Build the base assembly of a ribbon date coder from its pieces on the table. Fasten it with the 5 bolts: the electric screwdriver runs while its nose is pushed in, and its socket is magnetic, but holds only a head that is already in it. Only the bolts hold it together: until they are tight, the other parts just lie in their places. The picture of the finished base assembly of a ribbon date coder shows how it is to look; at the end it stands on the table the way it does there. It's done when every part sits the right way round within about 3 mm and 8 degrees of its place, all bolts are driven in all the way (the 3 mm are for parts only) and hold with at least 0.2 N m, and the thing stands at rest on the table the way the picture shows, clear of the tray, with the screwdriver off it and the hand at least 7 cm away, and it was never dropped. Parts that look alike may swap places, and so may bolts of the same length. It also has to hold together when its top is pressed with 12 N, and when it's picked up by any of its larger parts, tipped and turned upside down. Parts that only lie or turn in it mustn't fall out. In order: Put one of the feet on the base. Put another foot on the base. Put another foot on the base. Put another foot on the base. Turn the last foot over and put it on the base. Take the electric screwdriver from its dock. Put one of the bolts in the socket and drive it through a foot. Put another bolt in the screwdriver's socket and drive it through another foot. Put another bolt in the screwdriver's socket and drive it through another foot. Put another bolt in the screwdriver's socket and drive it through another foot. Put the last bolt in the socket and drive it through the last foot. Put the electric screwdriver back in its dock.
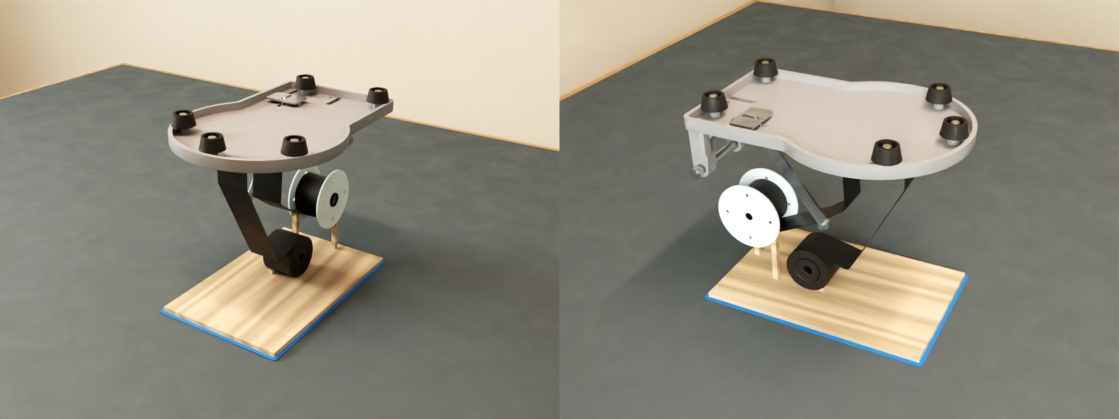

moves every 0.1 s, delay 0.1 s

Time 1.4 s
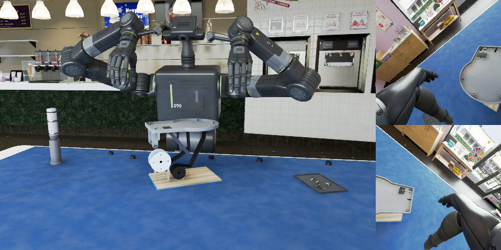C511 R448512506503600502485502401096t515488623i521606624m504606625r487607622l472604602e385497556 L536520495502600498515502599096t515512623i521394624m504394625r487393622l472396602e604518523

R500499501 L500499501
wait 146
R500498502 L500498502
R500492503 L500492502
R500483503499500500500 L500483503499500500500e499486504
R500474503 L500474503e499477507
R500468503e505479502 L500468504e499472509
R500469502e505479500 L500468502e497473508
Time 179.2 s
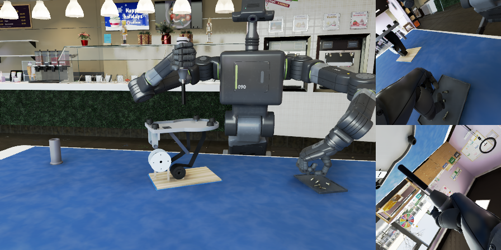C511 R487496486436509424576512437000t536565602i520535572m506534572r491530568l479528567e448527581 L602592485504599511590502455003t518466606i518440608m506457574r490460566l478461559e659522525

Rr499512479 L501499501
hold
Rt498509494
hold
hold
Ri501509481
hold
Rm499508483
hold
Rl498512477
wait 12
Rr498512480 L501500502
L502501505
L503504507
L503507506e502500501
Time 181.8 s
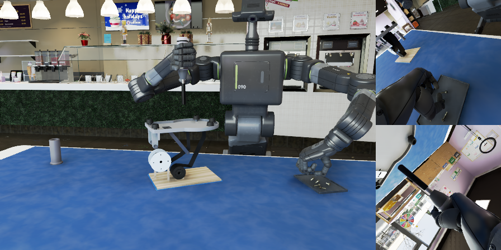C511 R487496486436509424576512437000t536565602i520535572m505534572r491530568l479528567e448527581 L603593486504599511589502455003t518466606i518440608m506457574r490460566l478461559e659522525

L503509504
L502508502
L501507502
Rl499512477 L501505501
hold
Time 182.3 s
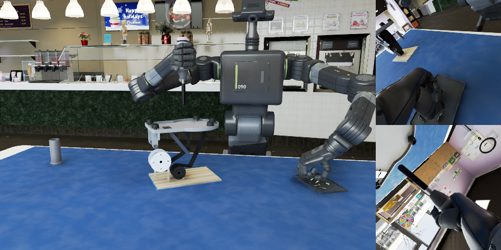C511 R487496486436509424576512437000t536565602i520535572m505534572r491530568l479528567e448527581 L603597487504599511589502455003t518466606i518440608m506457574r490460566l478461559e660523525

L500500501
L500499501
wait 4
Ri500509481
Rl498512477
Rt499509494
L500500501
hold
Ri501509481 L500501501i500501500
Rm500508484 Lt500496500i500505500
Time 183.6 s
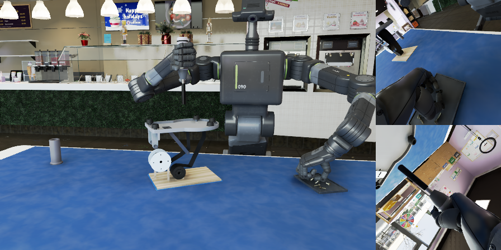C511 R487496486436509424576512437000t536565602i519535572m505534572r491530568l479528567e448527581 L603598487504599511589502455003t518466606i518440608m506457574r490460566l478461559e659524525

L501500501
Rt498509495 Li501505500
R501498501 Lt500498500i501505500
Rr499512479 L501501501
Lt500501500i500501500
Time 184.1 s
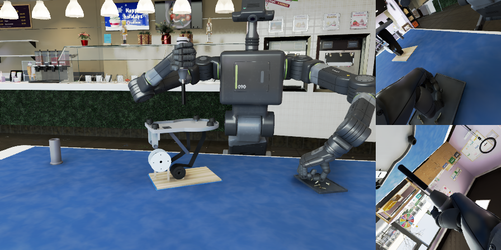C511 R487496486436509424576512437000t536564603i519535572m506534572r491530568l479528567e448527581 L603598487504599511589502455000t518462606i519446608m506457574r490460566l478461559e659524525

Lt500499498i500502498m500500499r500500499l501500499
Rl499512477 Lm500500498r500500498l501499498
L501500501t500497499i500504499m500500497r500500497
Lm500500497l500500498
Lt501496499i501504499m500500497r499500497l500500498
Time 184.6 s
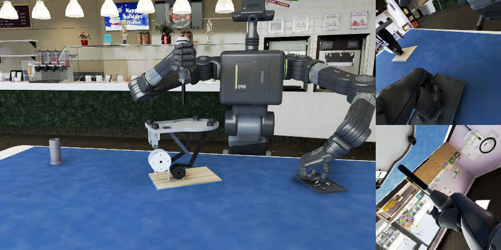C511 R487496486436509424576512437000t536564603i519535572m506534572r491530568l479528567e448527581 L603598487504599511589502455000t518462605i519448607m506456572r491460564l479460558e659524525

Rt497510493i502509481 Lt501495498i501505497m500500497l500500498e499532510
Lt501494498i501506497m500500497r500499498l500499498
Lr500499498l500499498
Lt501497499i501504498
L501499501
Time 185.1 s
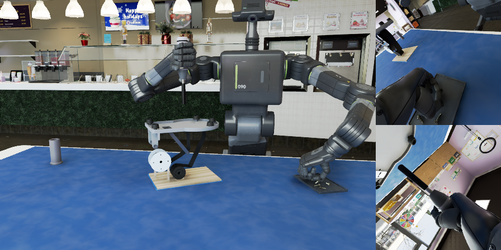C511 R487496486436509424576512437000t536565602i520535572m506534572r491530568l479528567e448527581 L603598487503599511589502455000t518461605i519448608m507456568r490459561l479460555e659532528

Rm499508483l498512477 L501497501t500498499m500500501r500500501l500501501
L501494501
L500491501t500497499
Rt498509494 L500490501t501495498i501505497
Ri501509481 L500491500
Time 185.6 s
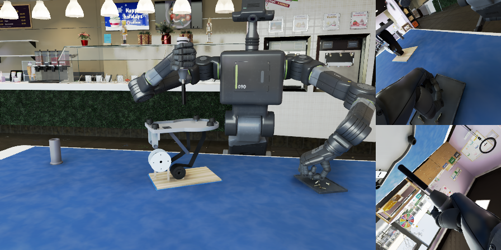C511 R487496486436509424576512437000t536565602i520535572m505534572r491530568l479528567e448527581 L604596487504599511589501455000t518462605i520449608m507456568r490459561l478460555e660531528

L500493500t501494498i501506497m500500499r500500499l501499499
Lt500494497i500507496
Lt500493496i500507495m500500498r500499498
L501499501t501492496i502508495l500500499
Lt501491496i502509494m500499498
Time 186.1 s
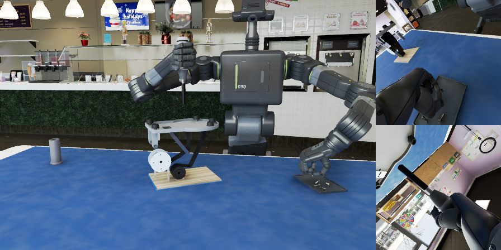C511 R487496486436509424576512437000t536565602i520535572m505534572r491530568l479528567e448527581 L603594487504599511589502455000t518462606i519449608m507456567r490459560l479459554e660531528

Lr500500499l500500499
Lt501490495i502510493r500499498l500499499
Lm500500499
Lt501489494i502511492m500500498l500499499
Rr498512480 Li502512492r499500499l500500499
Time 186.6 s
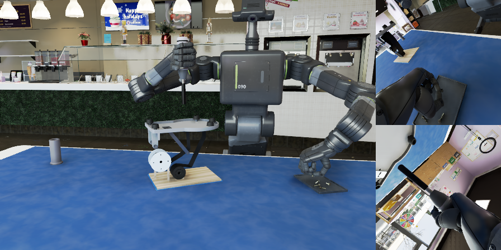C511 R487496486436509424576512437000t536565602i520535572m505534572r491530568l479528567e448527581 L603594487504599511589501455000t518461606i520449608m507455565r490457557l478459553e660531528

Ll500500499
Rl499512477 Lr500500499
Lr500499499
hold
Lm500499499
Ll500500499
hold
Rm500508483
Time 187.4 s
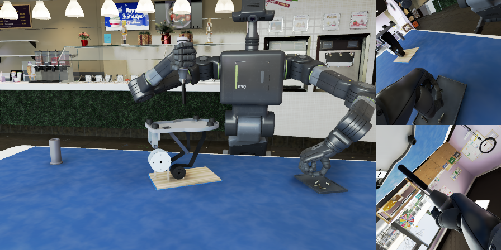C511 R487496486436509424576512437000t536565602i520535572m505534572r491530568l479528567e448527581 L603594487504599511589501455000t517461606i519449608m507455563r490457556l478458551e660531528

Lt502489494
hold
Rl498512477
R503496502 L501499501500499500500
R507492503501500498500 L501499501501495499500
R517490504502501495500 L503498501502489499500
R530491505505504490500 L505497500503482499500
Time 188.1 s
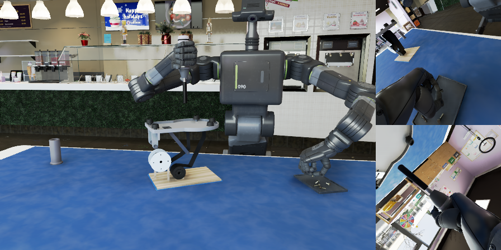C511 R489495486436510424577511437000t536565602i520535572m506534572r491530568l479528567e448526580 L603594487504599512591501459000t518461606i519449608m507454563r490457556l478458551e661531528

R543496505507507486500 L508496499505477499500
R550503504509510485500 L510495499506473499500
R552511503510513485500 L511495499506471499500
R550517503510514485500 L512495499505471500500e527495515
R548522504509515486500 L513496500505471501500
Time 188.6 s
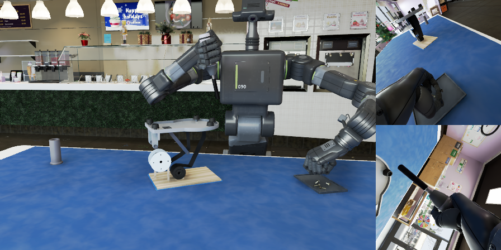C511 R507497488431531435570504428000t536565602i520535572m506534571r491529568l479528567e464526559 L606592487500598521600501496000t518461606i519449608m507454563r490457556l478458551e670531533

R546526504509515487500 L513496500506471501500
R544527504508514487500r499512480l499512477 L513497500506471502500
R541528503506512488500m499508484 L513497498505471502500i503512491
R539529502505510488500e534506487 L514498499505471503500
R537528502503508489500e523496490 L513498499505471504500
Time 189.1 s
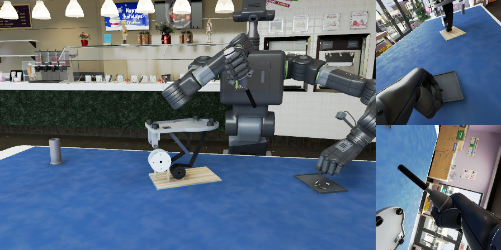C511 R531512490427556460550502413000t536565602i520535572m505534571r491529568l479528566e489529544 L612591486484595526587502549000t518461606i519449608m507454563r490457556l478458551e682529542

R536529501502507490500e515487491 L513499499505471504500
R537531500501505490500e516491492 L513499499505471504500
R538532498500503489500 L513501499504472504500
R538534496499501488500 L513502499503472505500
R537534493497500489500 L512501499503473505500e514489514
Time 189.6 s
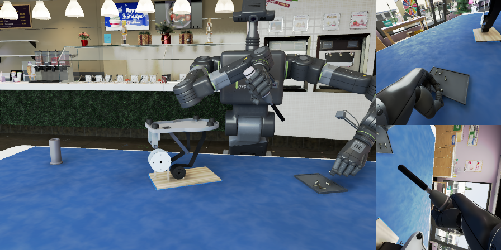C511 R550529490434568468541497409000t536565602i520535572m505534571r491529567l479528566e499527540 L617591485465591521553502584000t518461606i519449608m507454562r490457556l478458551e692526552

R535535491495497490500e518522505 L512501500503475505500
R534536488494495490500r498513482 L510501500502477504500
R533536485494493489500m500508484 L508501500501480504500
R531537483494492489500 L507502500501483503500
R529537480493491490500r499514483l499512478e505520509 L506502500501484503500
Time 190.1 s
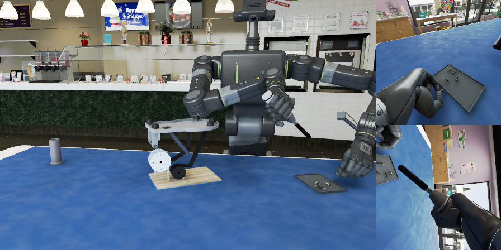C511 R566545484447575461543484411000t536565602i520535572m505534571r491528567l479528566e509538543 L622592483453588508520502598000t518461606i519449608m507454562r490457556l478458551e697521558

R526537479493490490500 L506502501501484503500
R524538478493490489500 L505501501500484504500
R522539479494490488500 L505501501500484503500
R519539478495490488500e503515509 L505501500500485503500
R516539479496491488500 L504501500499487503500
